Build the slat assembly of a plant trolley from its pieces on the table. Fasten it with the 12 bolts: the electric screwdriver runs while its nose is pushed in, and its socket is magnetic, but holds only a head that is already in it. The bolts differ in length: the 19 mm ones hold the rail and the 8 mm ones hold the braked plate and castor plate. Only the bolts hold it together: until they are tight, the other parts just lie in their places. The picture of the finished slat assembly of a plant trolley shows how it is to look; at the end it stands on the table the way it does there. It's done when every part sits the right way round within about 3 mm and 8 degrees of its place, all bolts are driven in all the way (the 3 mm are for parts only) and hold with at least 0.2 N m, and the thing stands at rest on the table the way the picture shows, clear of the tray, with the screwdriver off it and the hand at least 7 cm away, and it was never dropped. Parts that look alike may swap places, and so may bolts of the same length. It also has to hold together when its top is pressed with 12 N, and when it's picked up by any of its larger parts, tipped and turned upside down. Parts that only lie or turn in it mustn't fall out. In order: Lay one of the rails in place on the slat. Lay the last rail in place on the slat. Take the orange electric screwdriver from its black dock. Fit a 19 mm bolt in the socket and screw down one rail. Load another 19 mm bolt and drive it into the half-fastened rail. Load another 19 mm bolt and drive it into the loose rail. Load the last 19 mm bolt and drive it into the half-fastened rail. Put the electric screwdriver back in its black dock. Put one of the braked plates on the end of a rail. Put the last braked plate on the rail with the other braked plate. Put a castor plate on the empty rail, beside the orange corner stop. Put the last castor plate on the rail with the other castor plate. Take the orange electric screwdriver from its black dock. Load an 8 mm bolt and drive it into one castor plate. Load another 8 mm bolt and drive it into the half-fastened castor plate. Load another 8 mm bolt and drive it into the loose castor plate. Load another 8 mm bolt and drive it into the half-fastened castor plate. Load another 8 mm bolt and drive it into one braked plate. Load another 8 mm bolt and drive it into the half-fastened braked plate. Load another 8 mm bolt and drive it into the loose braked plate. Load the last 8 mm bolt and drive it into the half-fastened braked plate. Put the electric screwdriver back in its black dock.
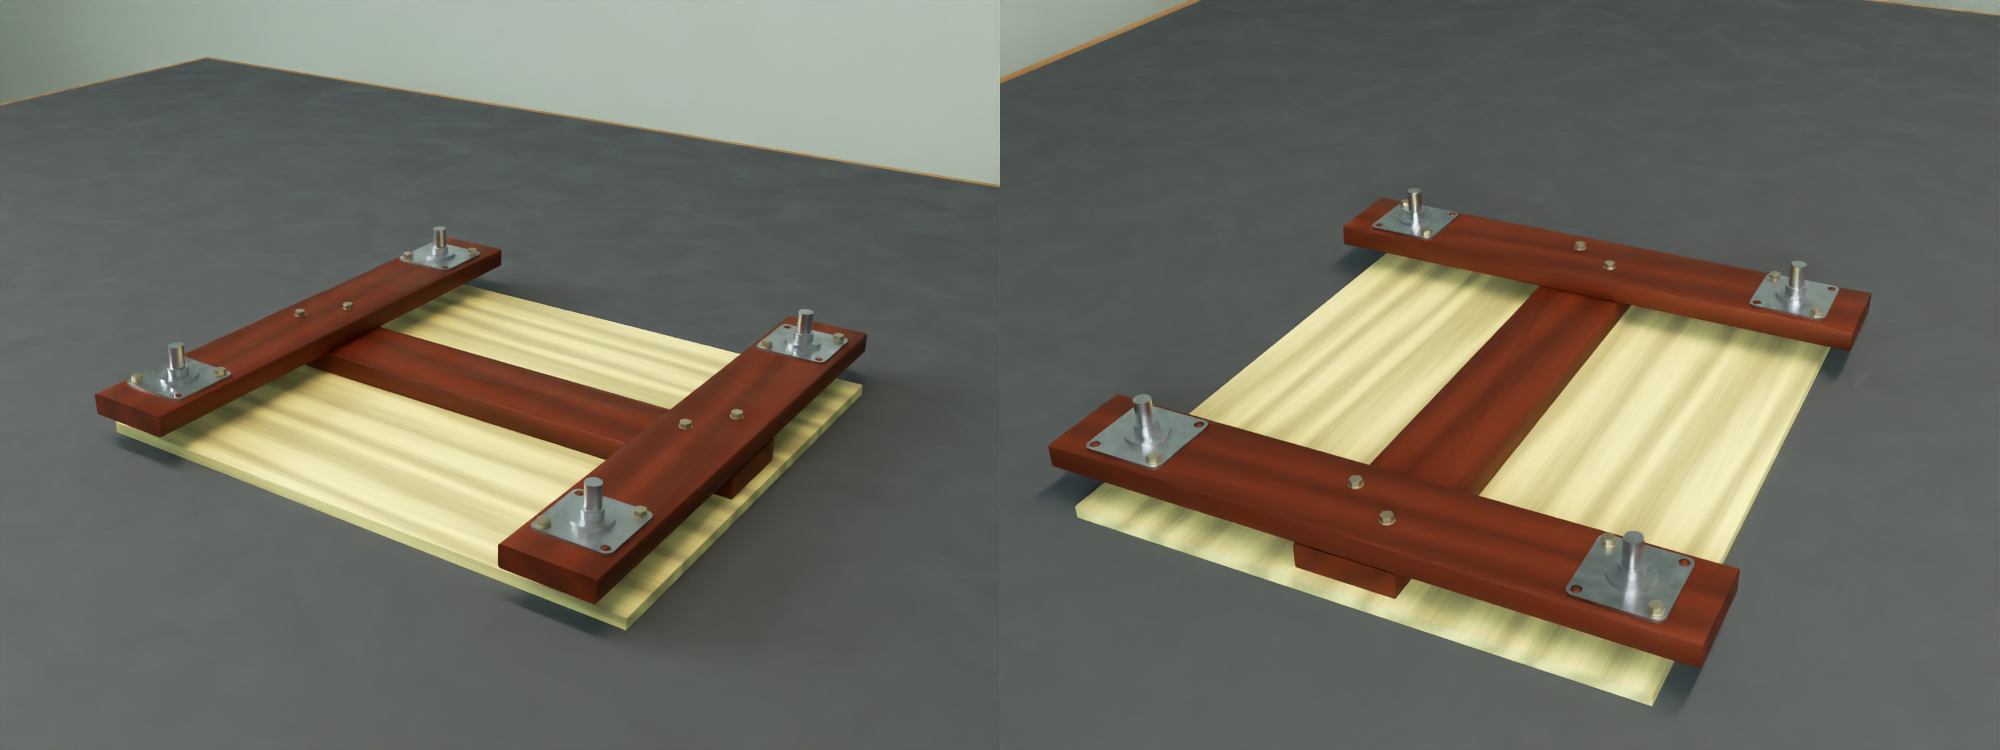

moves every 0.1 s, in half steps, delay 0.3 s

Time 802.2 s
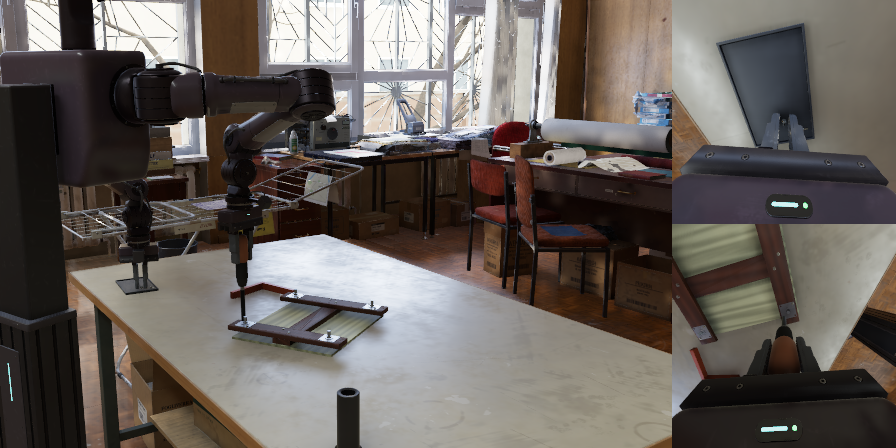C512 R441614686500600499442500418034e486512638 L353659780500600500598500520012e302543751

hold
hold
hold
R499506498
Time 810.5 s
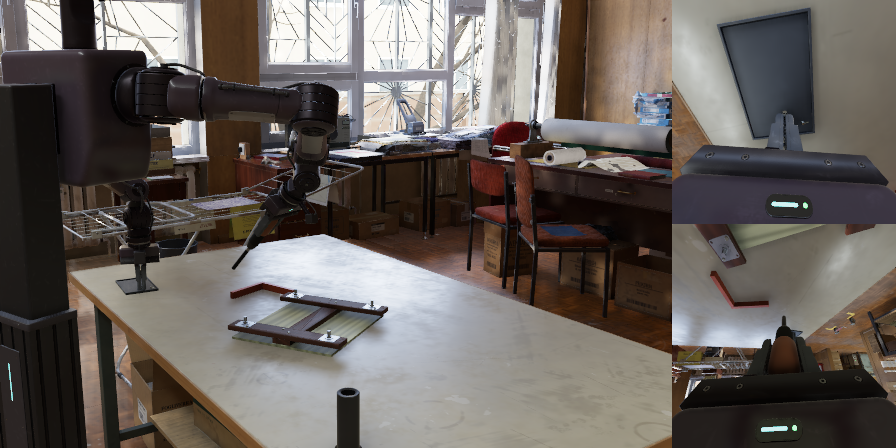C512 R450604722444573539443500418034e487519625 L354659777500600500597500525002e302543750

R498498497
hold
hold
hold
hold
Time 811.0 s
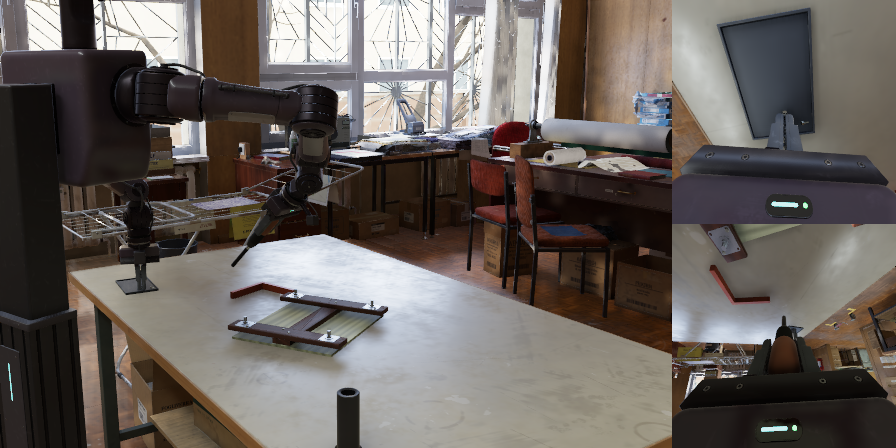C512 R450603723442571540443500418034e487520625 L354659777500600500597500525002e302543750

L499496498
L499490498
L502480496502504499500
L505472494500508497500
L521468488497520495500
L537470479495538493500
L554476472496554488500
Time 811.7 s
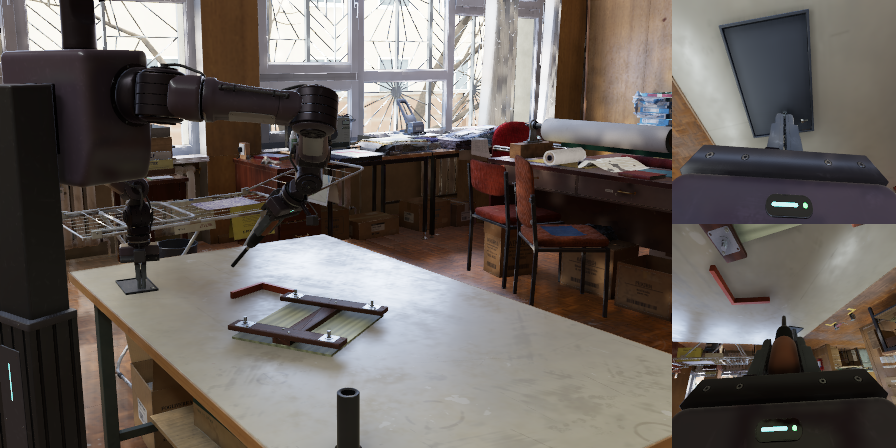C512 R450604723442571540443500418034e487520625 L355657777500600500597500524002e300542750

L567480462496570483500
L574482459499578481500
L578484462499580478500
L575486461501580477500
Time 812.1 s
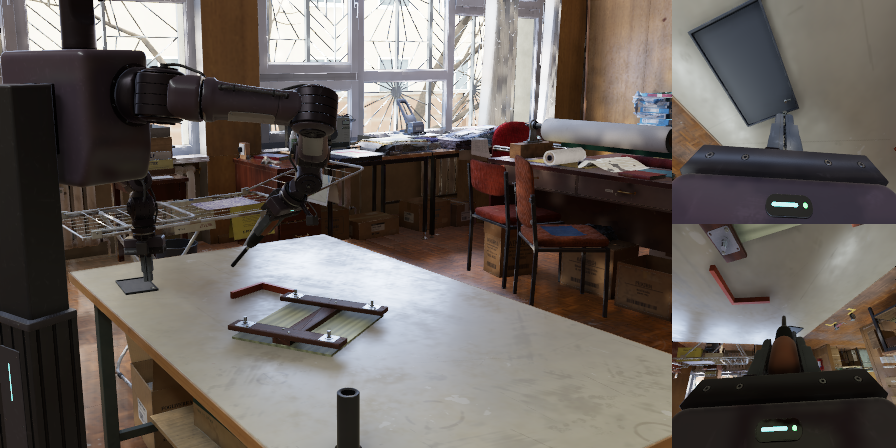C512 R450603723442571540443500418034e487520625 L362651773506600497600494496002e301540752

L575486461504578475500
L574486459506578474500
L574484462507578473500
L574482462512578472500e546490509
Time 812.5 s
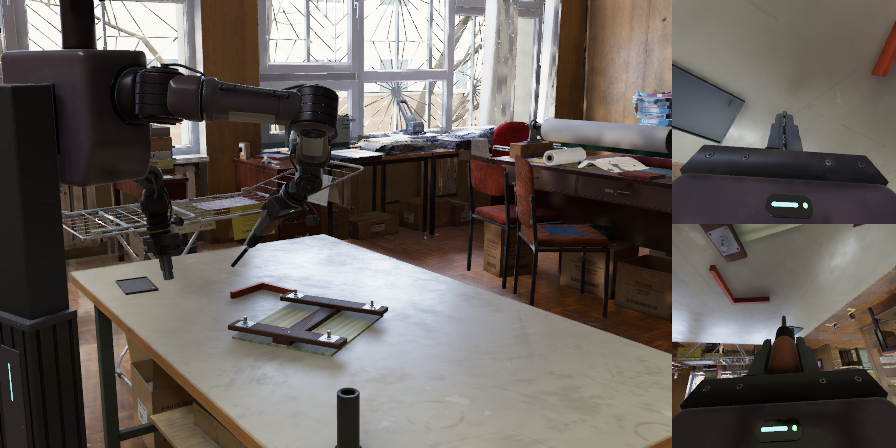C512 R450604723442571540443500418034e487520625 L380648764517598489577480440002e307539753

L574482462515576470500
L575482461516574467500
L574480459516574467500
L567480460517568468500
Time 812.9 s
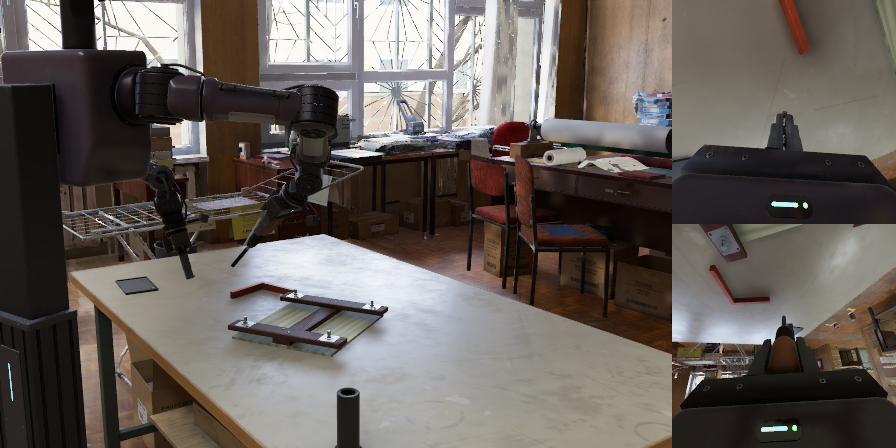C512 R450604723442571540443500418034e487520625 L397645756528594481523475406002e316538755

L564478462516558471500
L550478467512542479500
L537478476508526484500
L523482484504514492500
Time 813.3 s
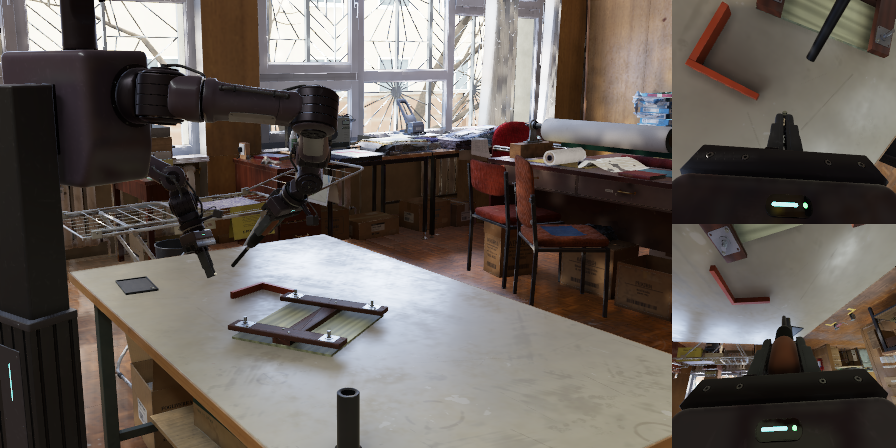C512 R450603723442571540443500418034e487520625 L412641748537589475470486406002e325536756

L512486489
L504490495
hold
hold
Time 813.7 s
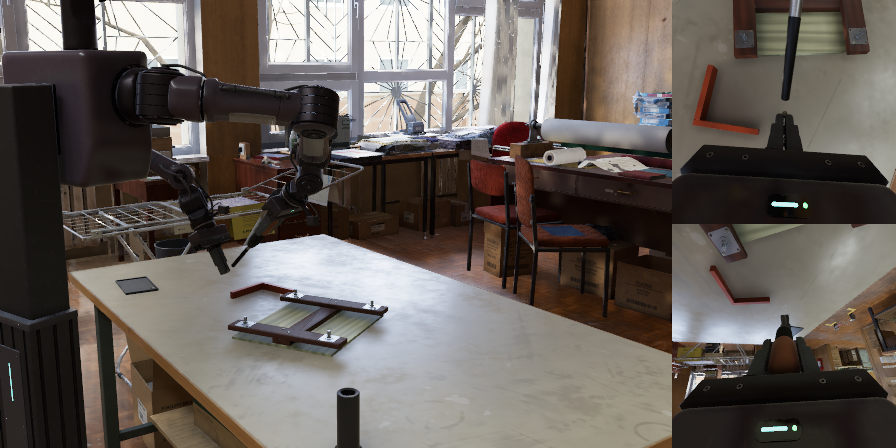C512 R450604723442571540443500418034e487520625 L423637742542586471443500418002e330535756

hold
hold
hold
hold
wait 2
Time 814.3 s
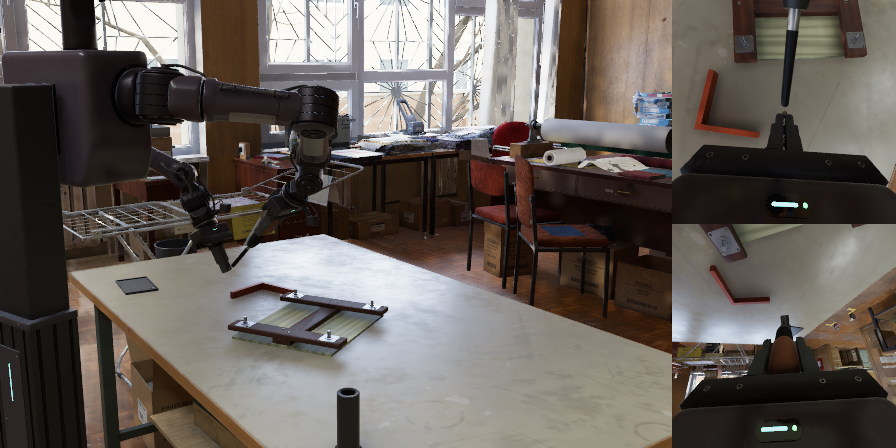C512 R450604723442571540443500418034e487520625 L424635741542586471443500418002e330535756

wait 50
L500496497
L507490495
L508488494
L504490495
L502494496
hold
L499498498
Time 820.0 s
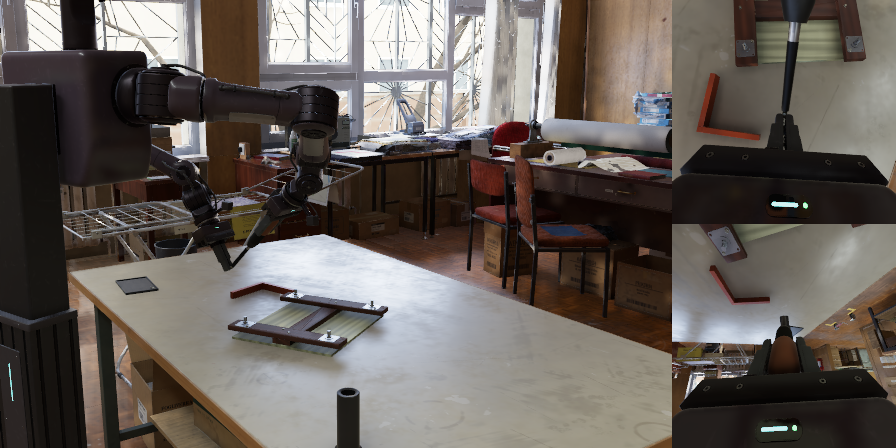C512 R450604723442571540443500418034e487520625 L425634741542586471443500418002e331534756

L500498500
L498496501
L497494500
L496494498
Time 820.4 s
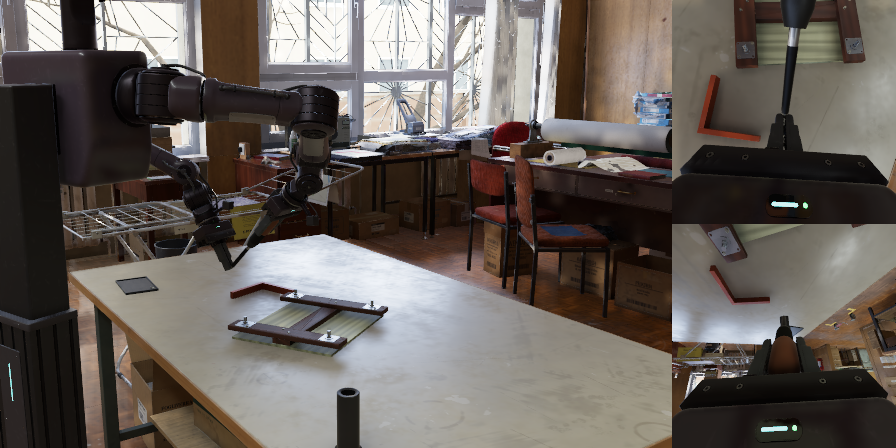C512 R450604723442571540443500418034e487520625 L426634740542586471443500418002e332534756

L496496498
L497498495
hold
R497498500507494495500 L499498496
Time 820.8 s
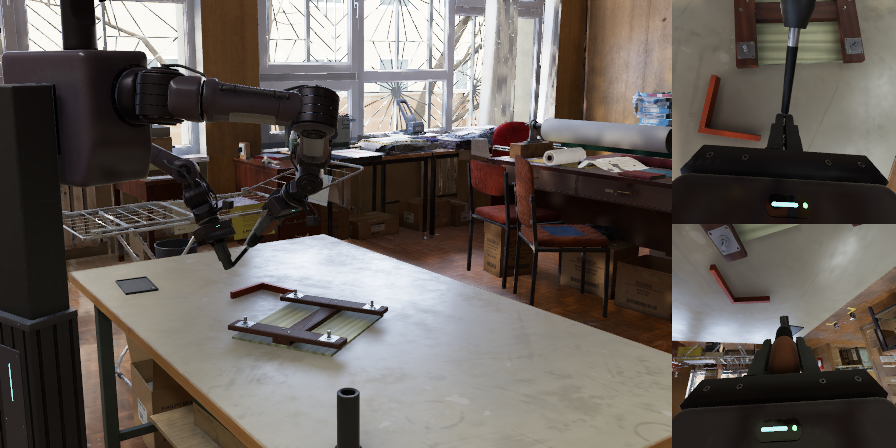C512 R450603723442571540443500418034e487520625 L426633741542586471443500418002e331534756

R497498500515484490500 L502498499
R496498501521476485500
R496498501523474484500 L500496500
R496498501523474484500 L500494500
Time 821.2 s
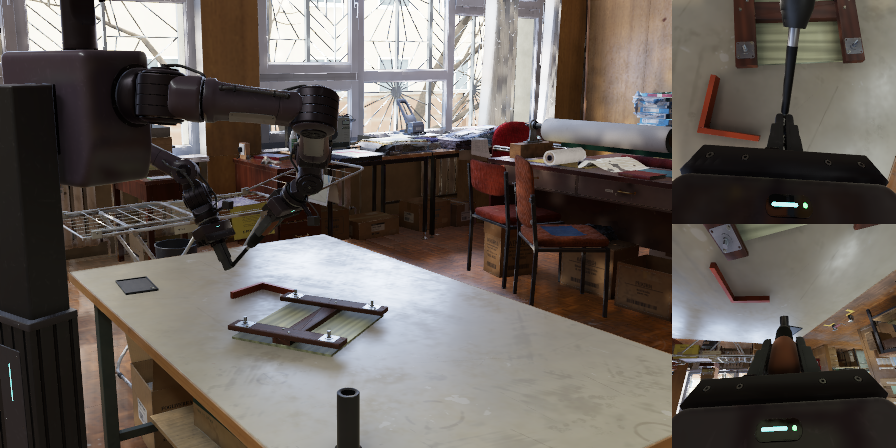C512 R450603723442571540445502417034e487520625 L426633740542586471443500418002e331534756

R496498498522474487500e501490512 L499494496
R496498498521472485500
R494498499523472484500 L501494494
R496498501523474484500 L500492497
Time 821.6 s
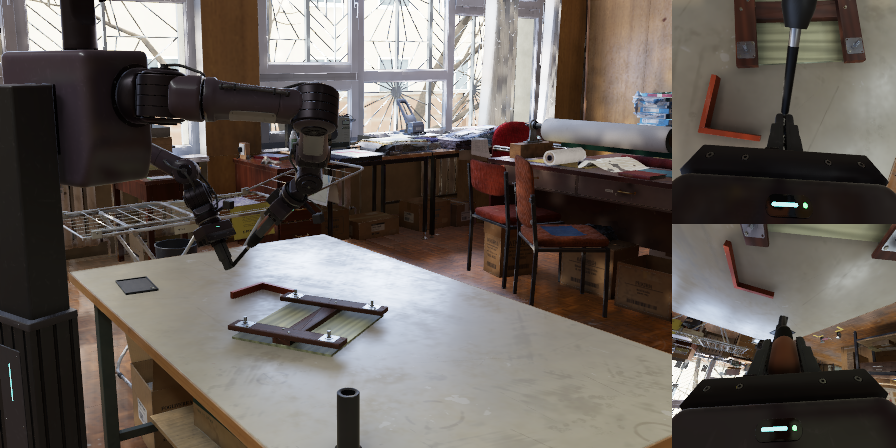C512 R450603723442571541466524409034e487518625 L426633741542586471443500418002e332534756

R496498501522474487500
R497498500521474485500
R494498499523474484500
R496500498523474484500
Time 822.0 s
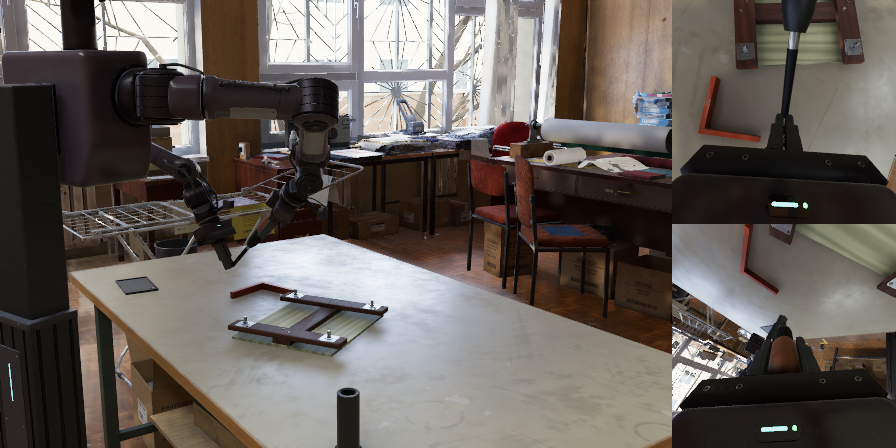C512 R450603723442571540489542410034e487516626 L426633740542586471443500418002e332534756

R496500498523472484500
R497500500523472484500
R496500498521474485500
R494498499521474485500
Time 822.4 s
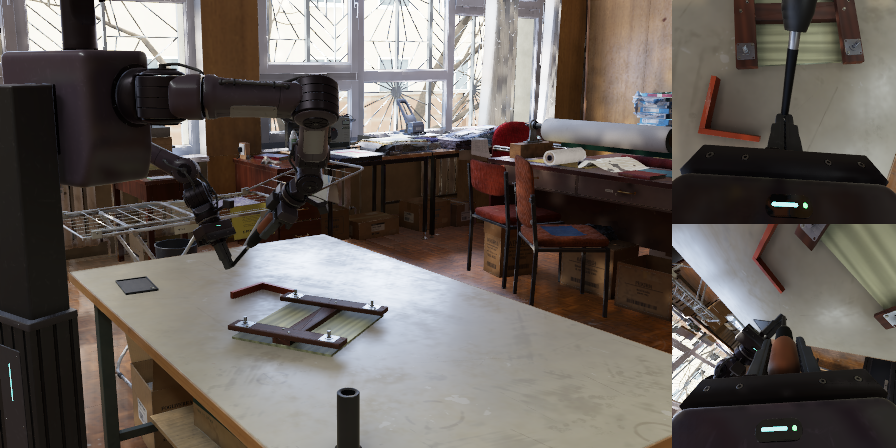C512 R450603723442571541510556417034e487515626 L426633740542586471443500418001e332534756

R494498499521474485500
R494498499523472484500
R496498501523472484500e497490517
Le506500498
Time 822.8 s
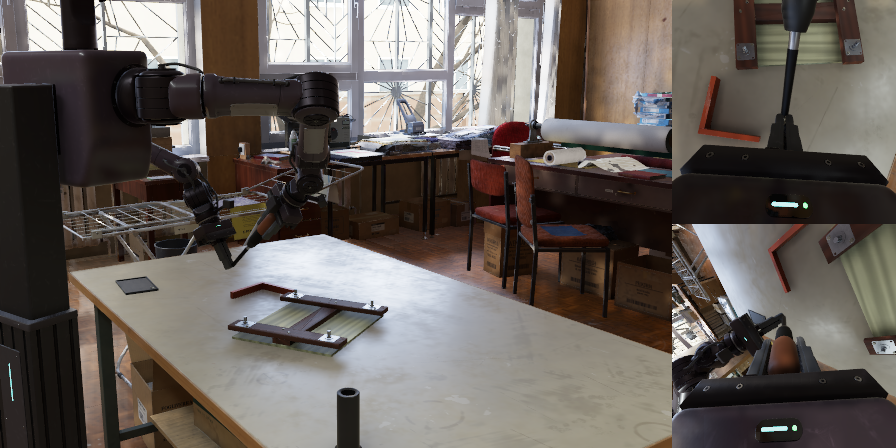C512 R450603723442571541536567435034e487513627 L426633740542586471443500418001e332534756

R496500498493508505500e499502508
R496502498489514508500 L498500497e503508500
R497496500498502501500e500498510
L496500498
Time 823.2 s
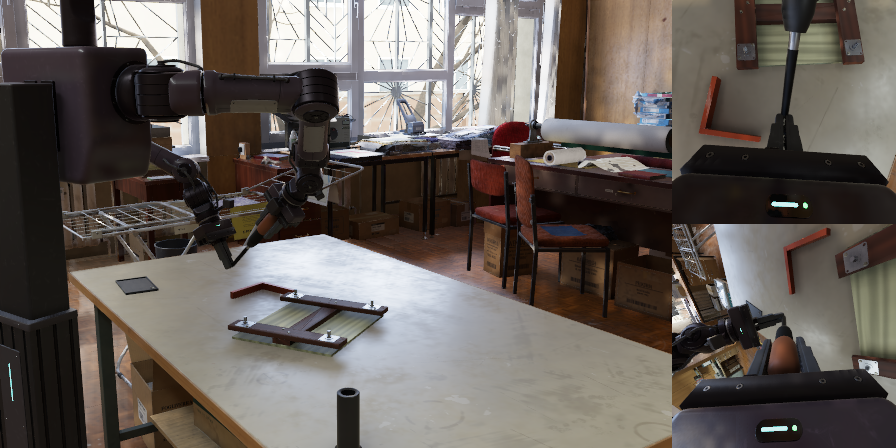C512 R450603723442571541551570450034e487512628 L426632740542586471443500418002e332533756

R496496501502498499500
hold
R497498500
hold
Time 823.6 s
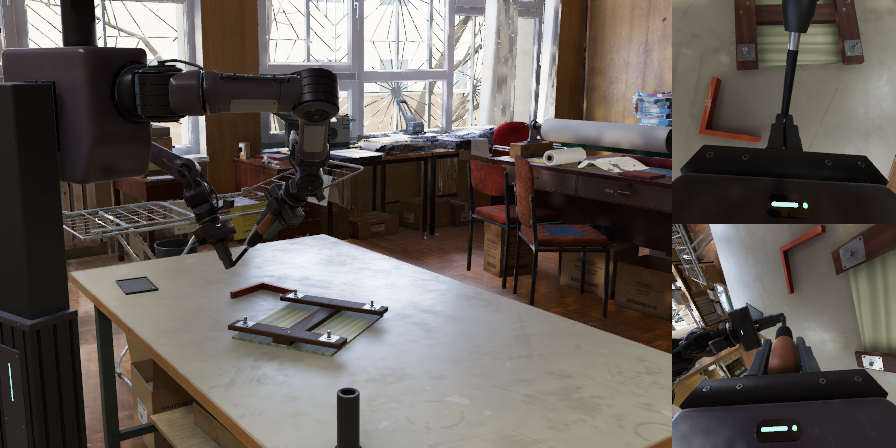C512 R450603723443571541547569445034e487512628 L426633740542586471443500418002e332533756

hold
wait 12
L498500497499500498515
L498500497499500498513
L497498500
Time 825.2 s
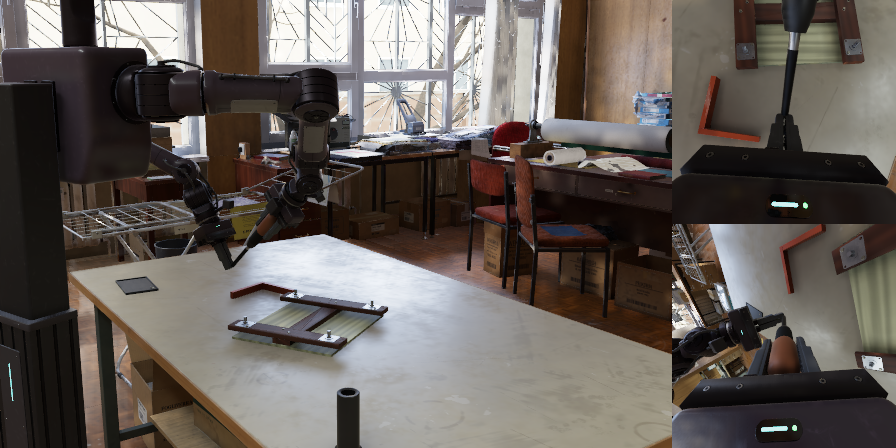C512 R450603723442571541547570446034e487512628 L426633740542586471443500418002e332533756

hold
hold
hold
hold
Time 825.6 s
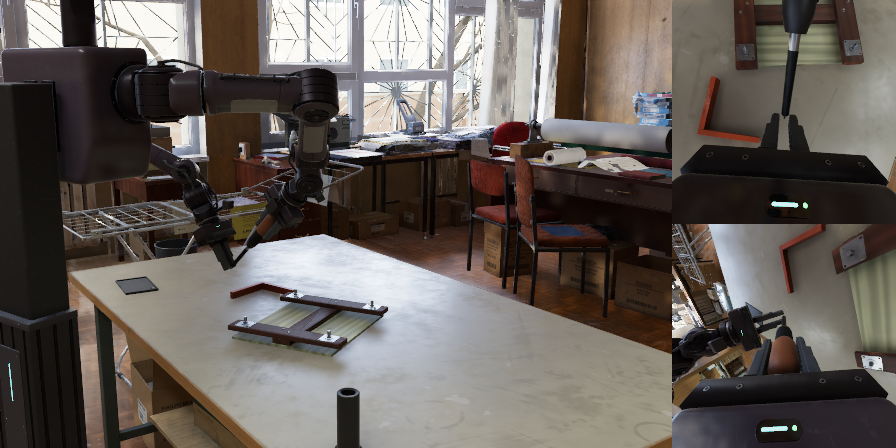C512 R450604723442571540547569445034e487512628 L426633740543585470443500418016e332533756

hold
hold
hold
hold
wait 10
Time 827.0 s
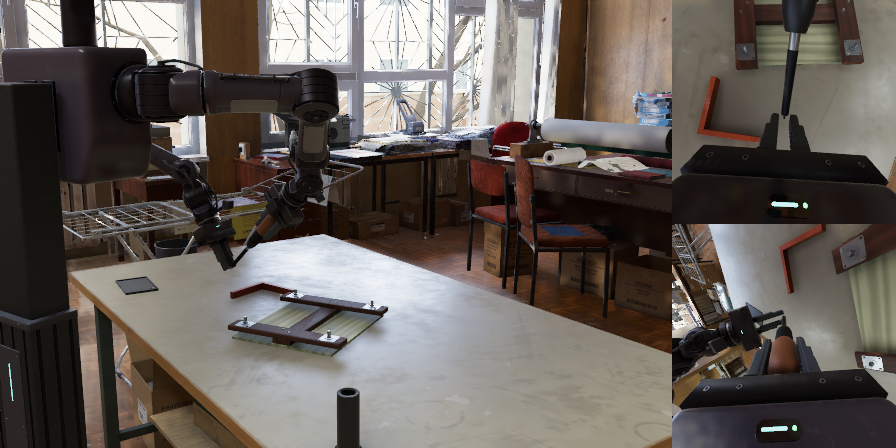C512 R450604723442571541547569446034e487512628 L426633740543585470443500418015e332533756

hold
hold
hold
hold
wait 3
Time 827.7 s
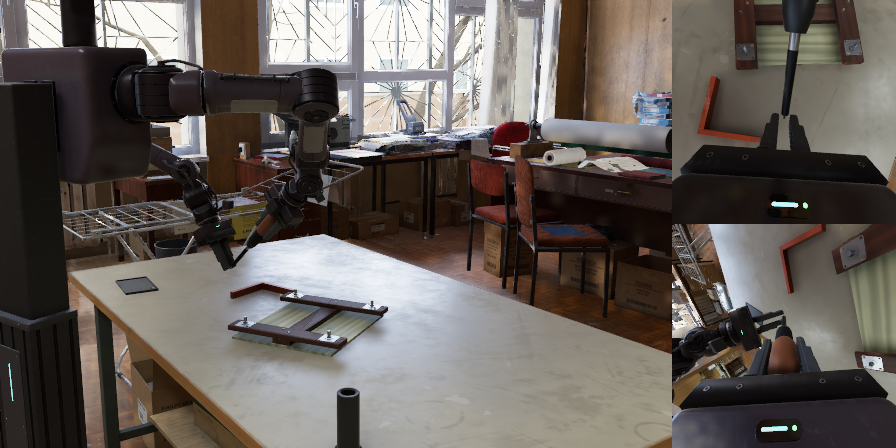C512 R450604723442571541547569446034e487512628 L426633740543585470443500418015e332533756

hold
hold
hold
hold
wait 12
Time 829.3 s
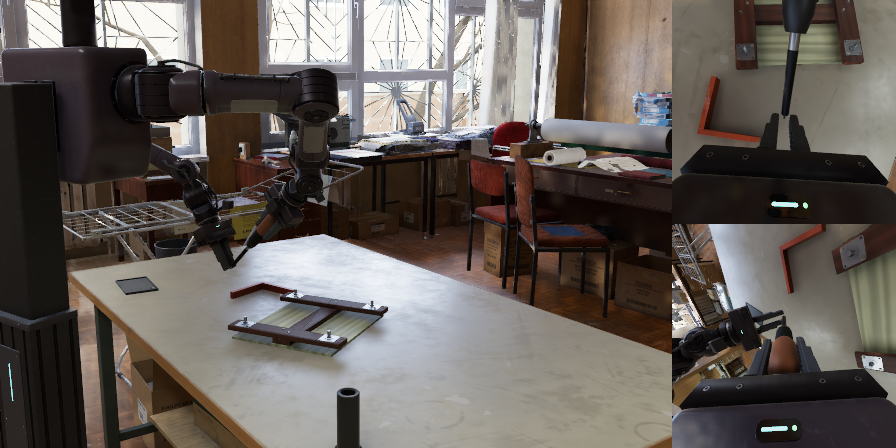C512 R450604723442571541547569446034e487512628 L426633740543585470443500418015e332533756

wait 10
R501496494500502500500 L496498501
R506496484494506499500 L491496501
R516496467486514498500 L483494507501498502500
R528498446474522499500 L470496516496490505500
R539500428467530499500 L460500523491476511497
R549498416463538497500 L454506525486458518507
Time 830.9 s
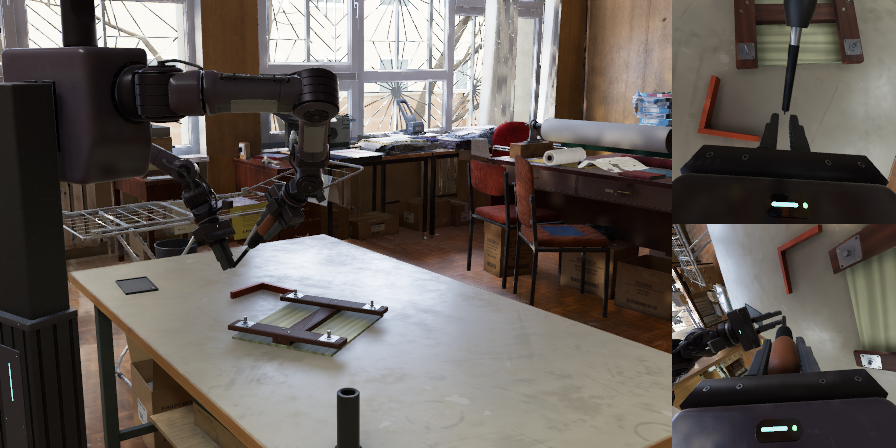C512 R451603722444572540546568443034e487511627 L425633740543585470443500418015e331533756

R554496407461542493500 L453510526480442524500
R556496403460544492500 L448514527476430529500
R558496405463546492500 L449514529476424532500
R559494407466548490500 L449514529476420532500
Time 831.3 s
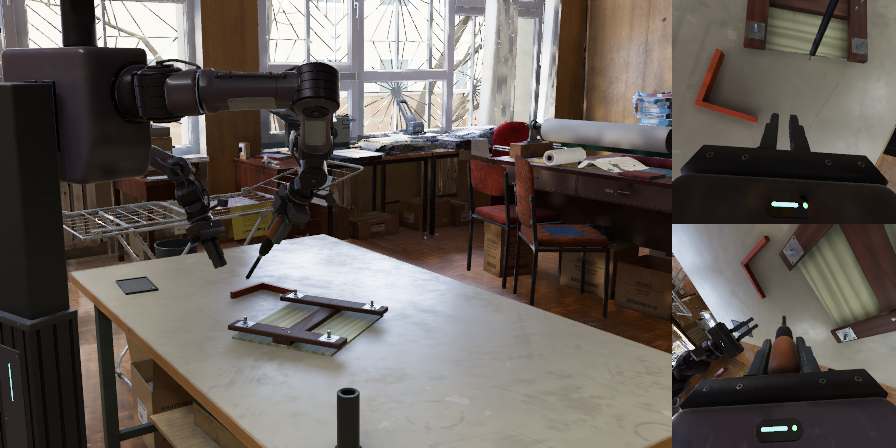C512 R460604707454582534532551420034e488508616 L418633745540587472460490409012e325533756

R557494408466550487500 L448512527478418531500
R557492408470550485500 L447512525479418529500
R559492407472550485500 L448512527481416528500
R560494406474552484500 L449514529483416527500
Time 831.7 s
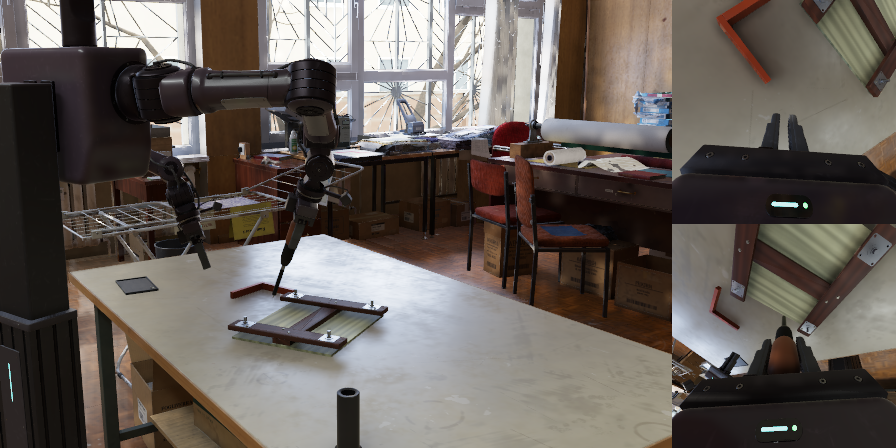C512 R473603686470593523502524403034e486507602 L407636752534591477520470407012e319536755

R555498412477550482500 L449514529486416525500
R545506422481542484500 L449512529487414524500
R533514440486532488500 L446512528487414524500
R518522463491520491500 L448514530489414523500e489506495
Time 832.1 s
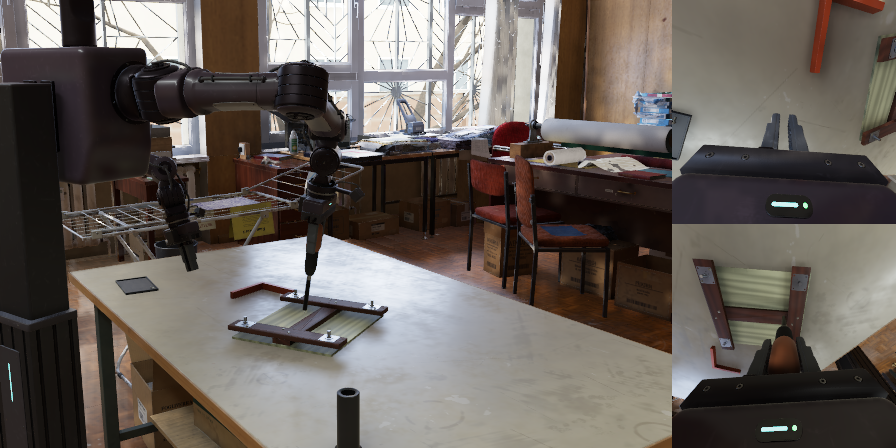C512 R487602666488599510465505406034e482509590 L395640758526595482577469445012e313539754

R507522483494510495500 L448516530491414521500
R501516494 L449514529492414520500
R496510498 L450512526496412518500
R496502498502500499500 L448512527497412517500
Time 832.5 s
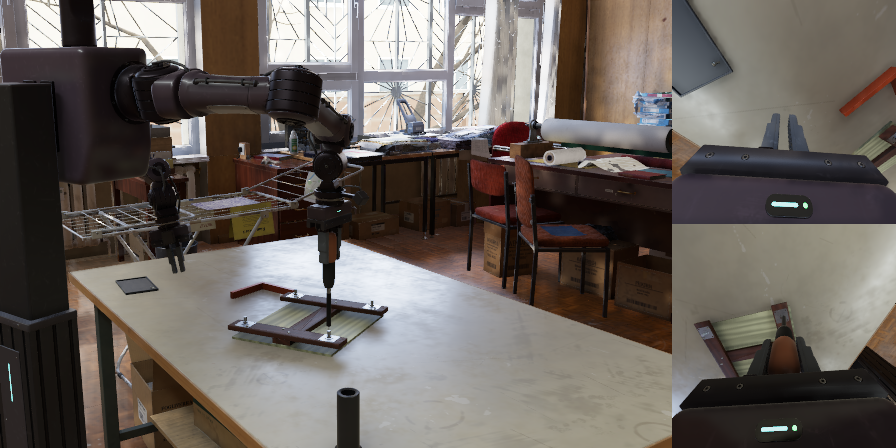C512 R495606653499600501443500418034e479511585 L384643764518598488598483509012e308541752

L450512526499412516500
R497496500 L450512526500412514500
L450514526502414513500
L456518524503424510500
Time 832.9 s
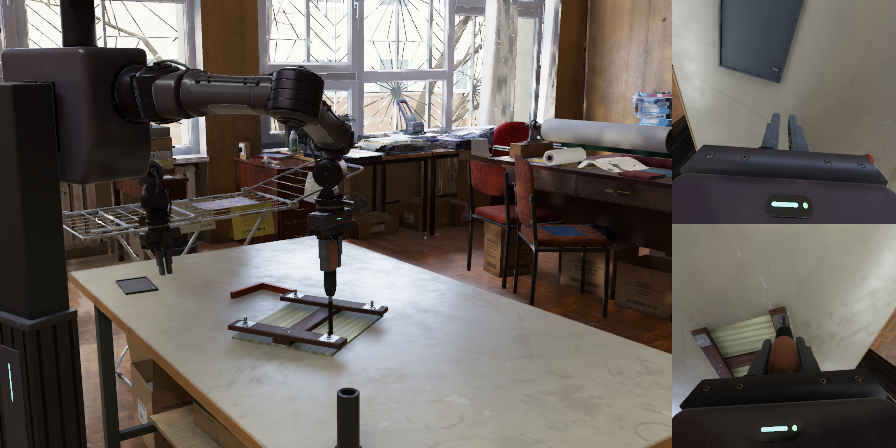C512 R495609652500600500442500419034e479511585 L373646771510599493572497569012e304544750

L464522518503438508500
L475524510502458506500
L486524505502476503500
L493518500501490502500
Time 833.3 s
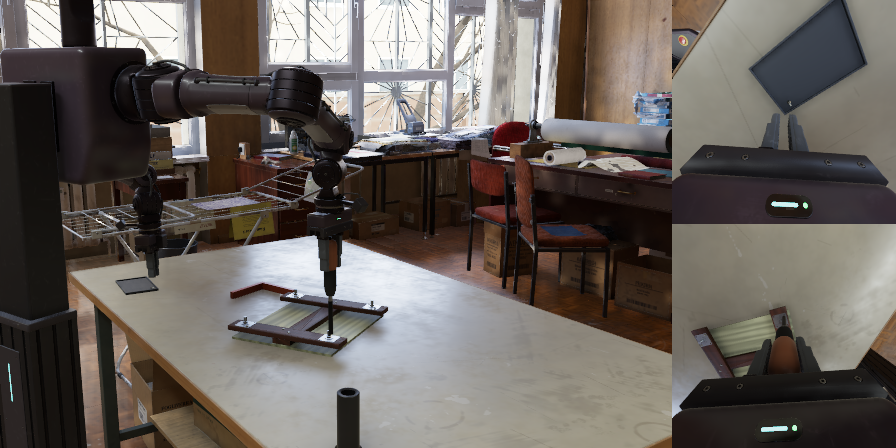C512 R495609652501600500442500419034e480511585 L363649777503600499515501599012e302546748

L497510500
hold
L498500497
hold
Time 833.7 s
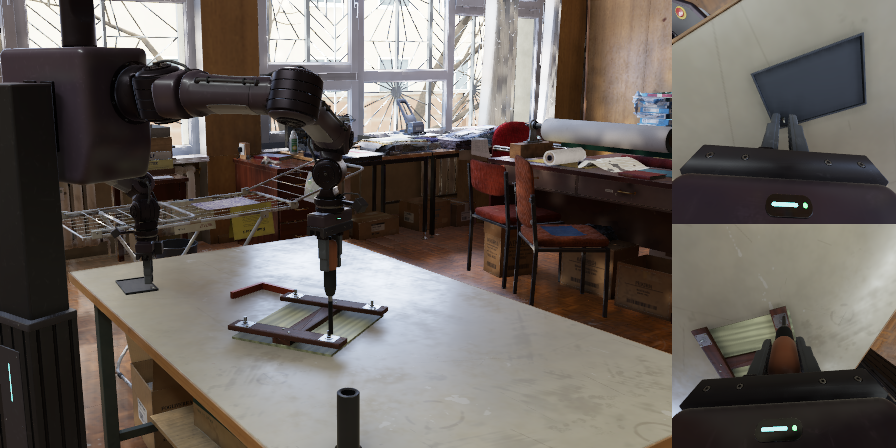C512 R495609652501600500442500419034e479511585 L360654778500600500493500600012e302549747

hold
hold
hold
hold
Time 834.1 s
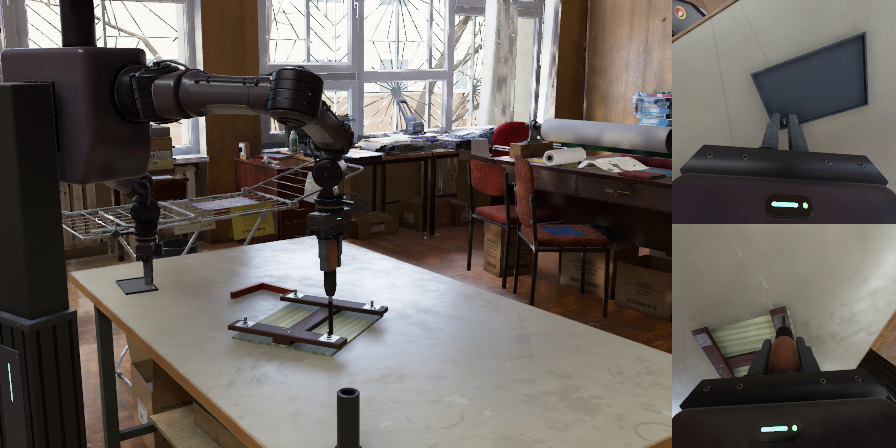C512 R495609652501600500442500419034e479511585 L360655778500600500493500600012e303549747

hold
hold
hold
hold
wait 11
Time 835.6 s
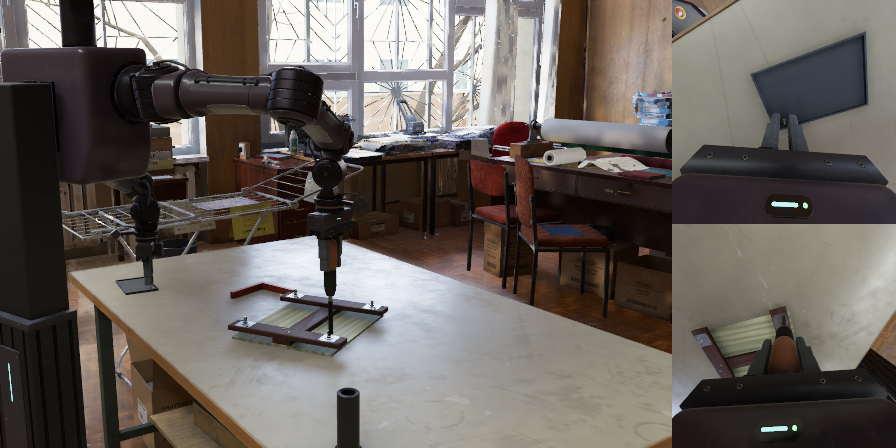C512 R495609652501600500442500419034e479511585 L360655778500600500493500600012e303549747

hold
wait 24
L500500500500496500500e508496504
R499498496 L502502499500480500500
R501500494 L504506499500466500500
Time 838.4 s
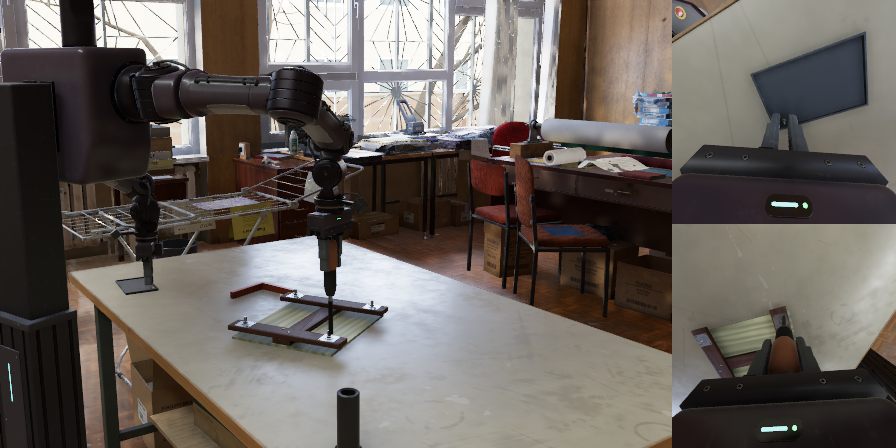C512 R495609652501600500442500419034e479511585 L360655778500600500493500600012e303549747

R501504494 L505512497500460500500
R499506496 L506512498502464499500
R498504497 L502512499502480499500
R499500498 L498508501
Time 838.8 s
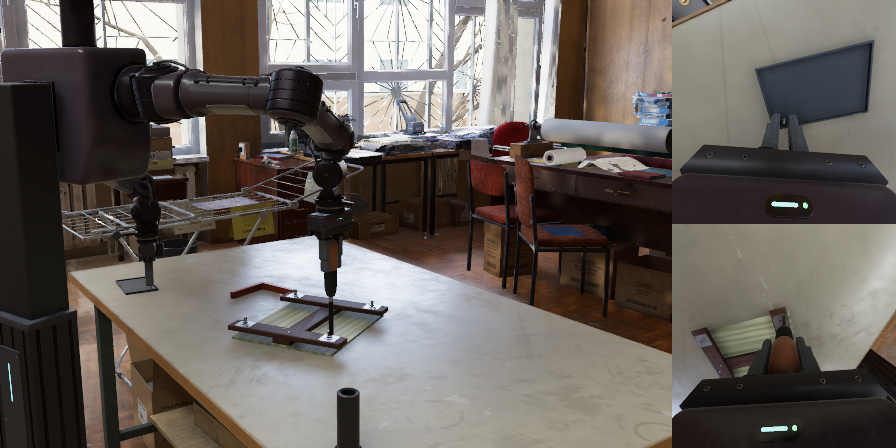C512 R496609651501600500442500418034e479511585 L360656778499600500479500598012e304550747

R499498498
R500498500 L498506501500500500500
R500498503
R498496504
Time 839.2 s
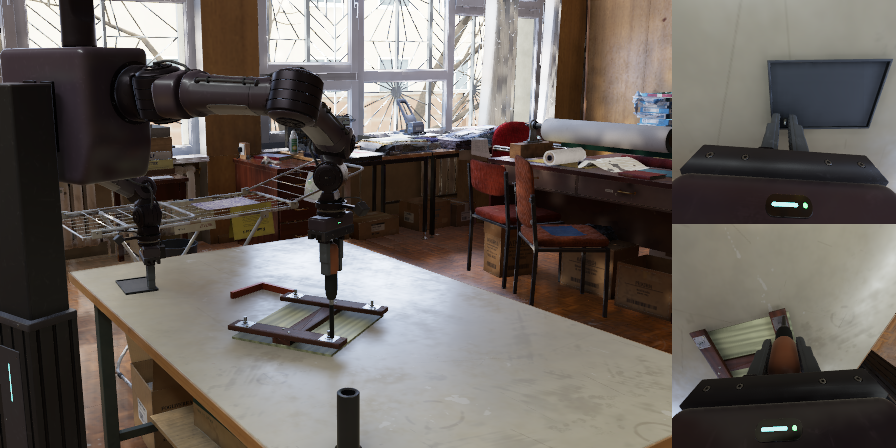C512 R496611651501600500442500419034e479511585 L361658778500600500463500593012e305552746

R495498503
R492498503
R493498500
R496498498
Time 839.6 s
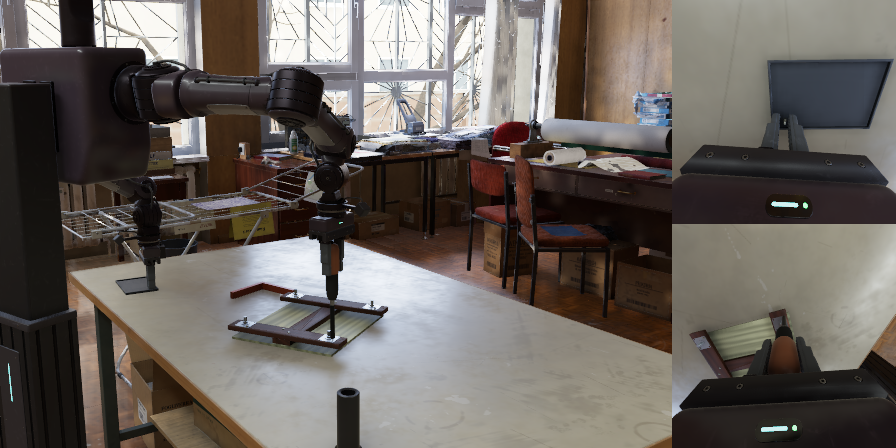C512 R496611651500600500442500419034e480511586 L361658778500600500463500593012e305552746

R500496497
R502496499
R502496503
R499496506
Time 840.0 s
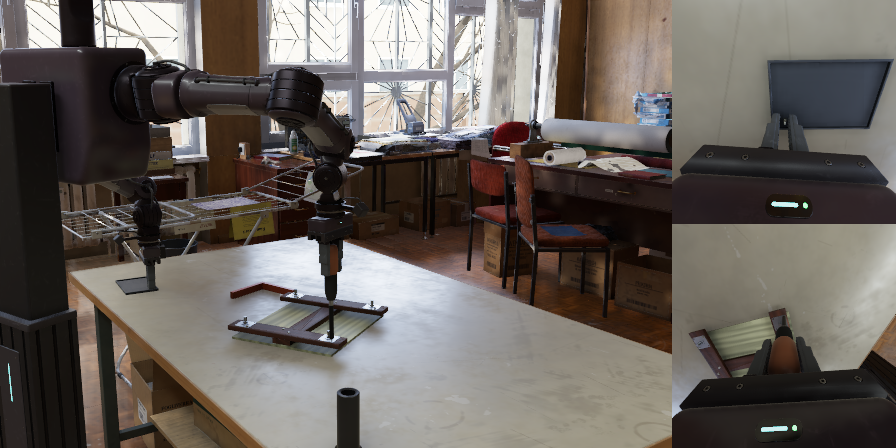C512 R496611651501600500442501419034e480511586 L361658778500600500463500593012e305552746

R495496503
R494496502500500497500
R493496497
R495496496
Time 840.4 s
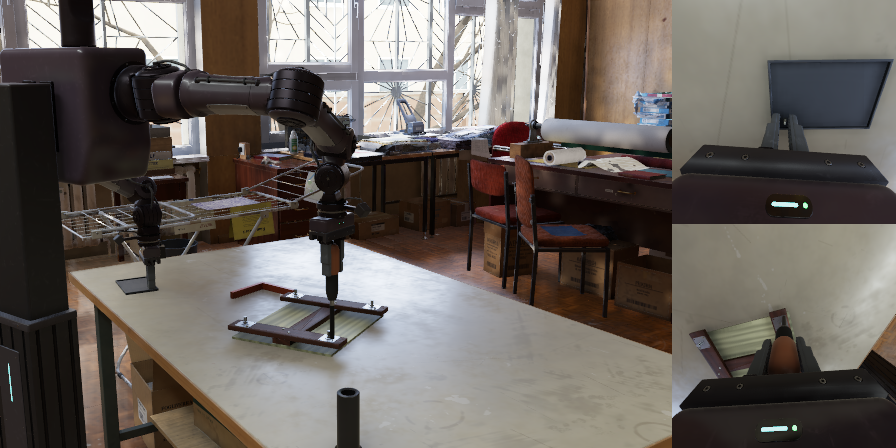C512 R496611651500600500442500419034e480511586 L361658778500600500463500593012e305552746

R500498497
R503498500
R502496503
R499496506
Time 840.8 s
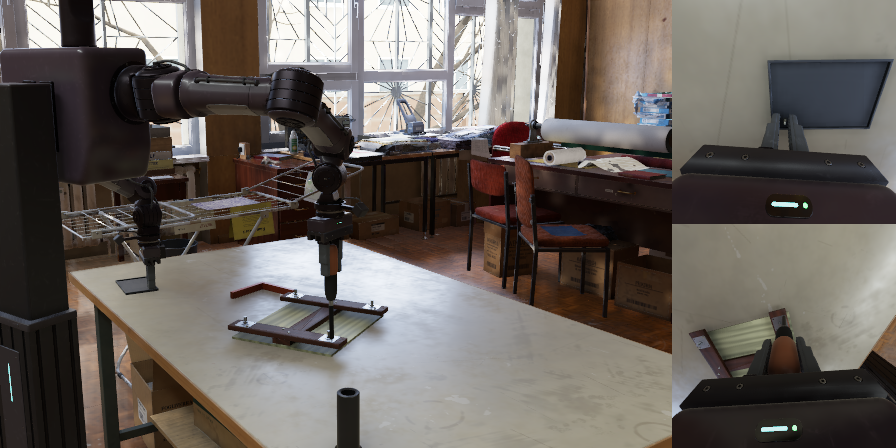C512 R496611651501600500442501419034e480511585 L361658778500600500463500593012e305552746

R495496506
R492496503
R493496497
R497498495
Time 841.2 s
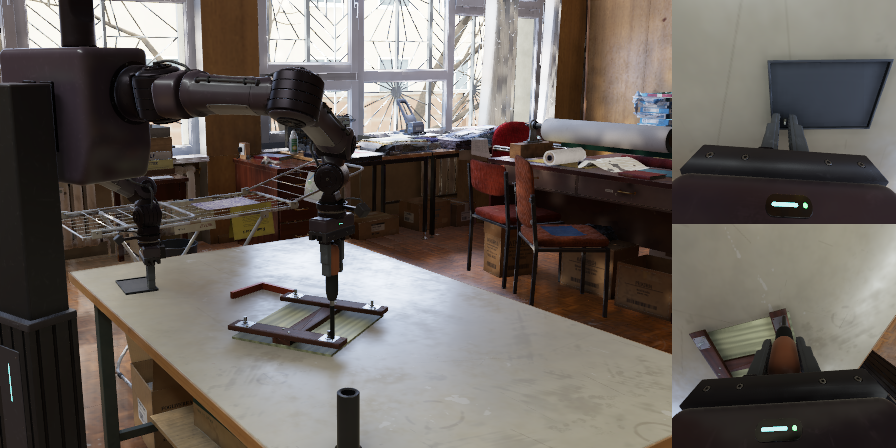C512 R496611651500600500442500419034e480511586 L361658778500600500463500593012e305552746

hold
R500498500
hold
hold
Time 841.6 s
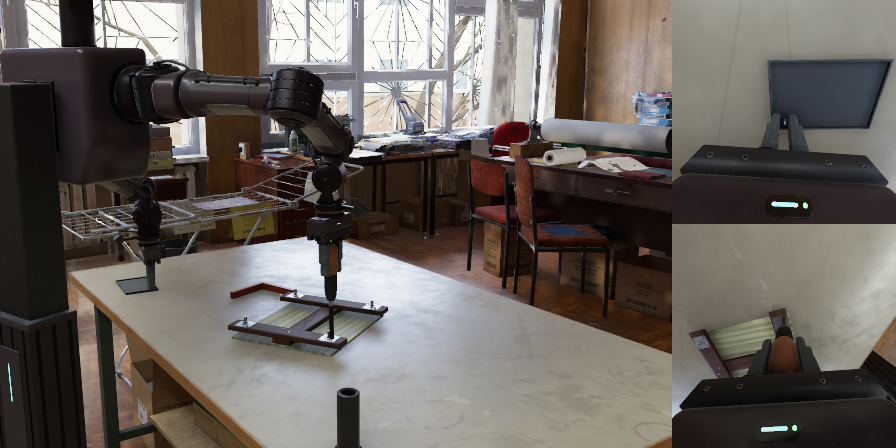C512 R496611651501600500442501419034e480511586 L361658778500600500463500593012e305552746

hold
hold
hold
hold
hold
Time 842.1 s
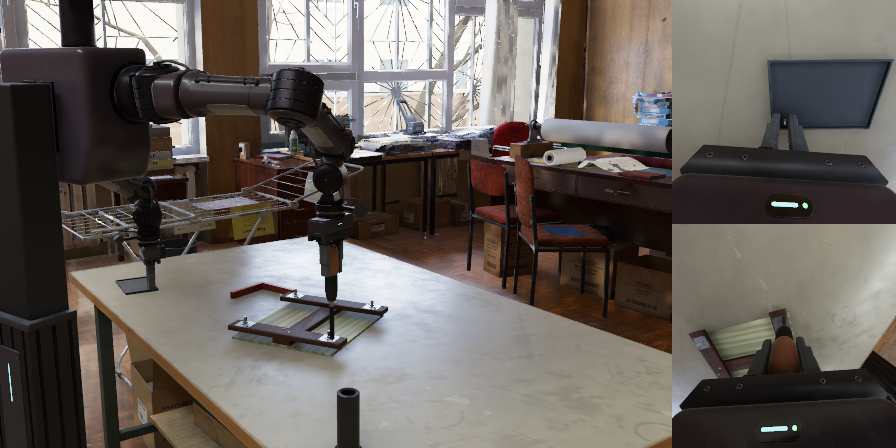C512 R496612651501600500442501419034e480511586 L361658778500600500463500593012e305552746

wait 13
L498504501
R497500500 L498500501
R497502500 L497494500
R499504498 L494488499
R498508497 L492486499
R498508497 L493488497
L495494496
R499506498
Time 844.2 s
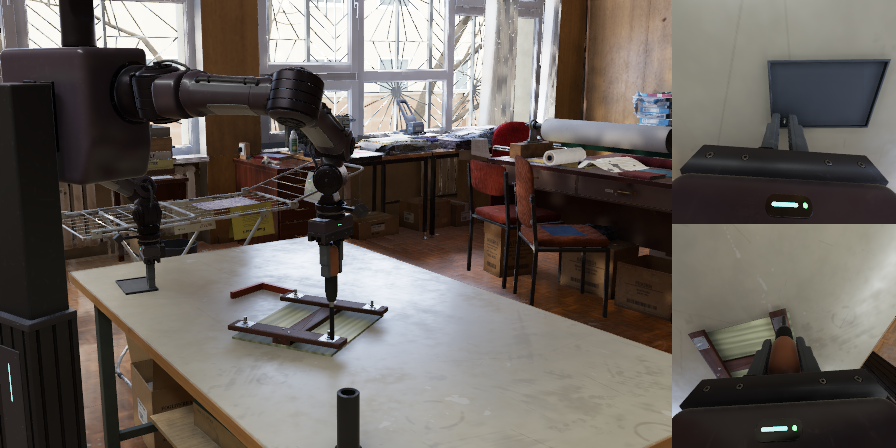C512 R496612651501600500442500419034e480511586 L361657778500600500463500593012e304551746

hold
hold
hold
L499498498
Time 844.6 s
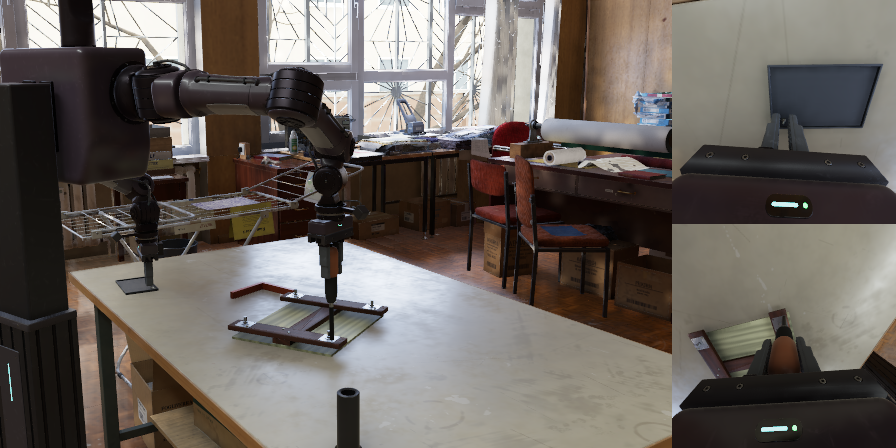C512 R496613651501600500442500419034e480511586 L360656778500600500463500593012e303551746

hold
hold
hold
hold
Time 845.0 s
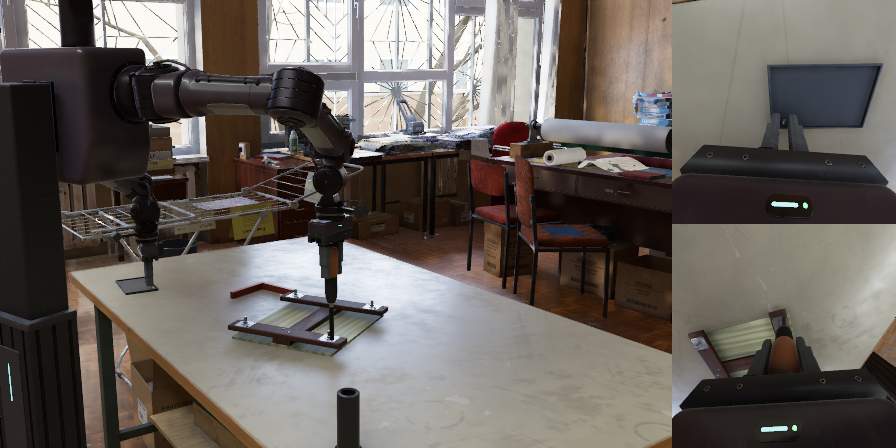C512 R496613651501600500442500419034e480511587 L360656778500600500463500593012e303551746

hold
hold
hold
hold
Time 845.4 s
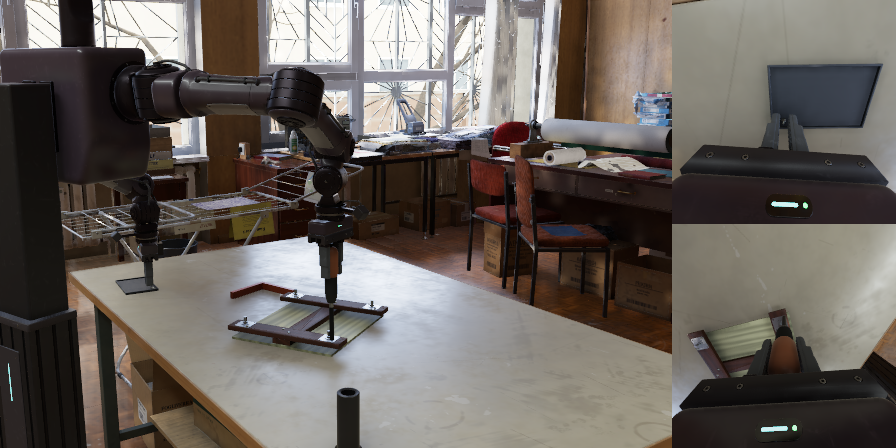C512 R496613651501600500442500419034e480511587 L360656778500600500463500593012e303551746

hold
hold
hold
hold
